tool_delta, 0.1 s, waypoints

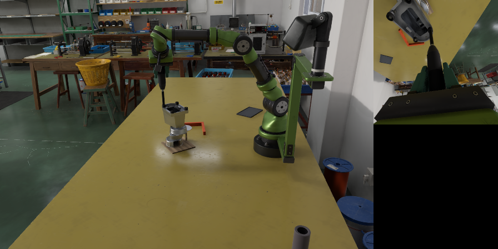R -122 302 1284, -8 81 58, -99 0 -13, 37. Camera 648, -1 39 92, 100 4 0

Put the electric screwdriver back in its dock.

R501501503499500498463
